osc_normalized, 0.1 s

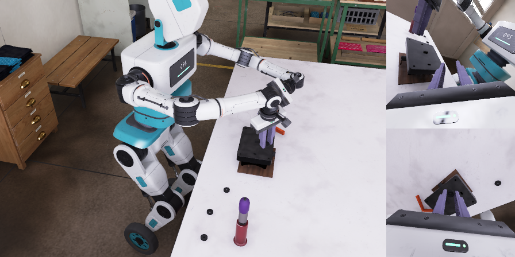R 549 -47 919, -3 24 -97, -56 -81 -18, 24. L 439 148 933, -39 -90 -19, -73 18 66, 34. Base. Camera 853 -1211 1883, -38 70 -61, 88 48 0

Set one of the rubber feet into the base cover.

[0.036, -0.026, -0.061, -0.091, -0.008, 0.009, 0.68, 0.000, 0.000, 0.000, 0.000, 0.000, 0.000, 0.46, 0.000, 0.000, 0.000]
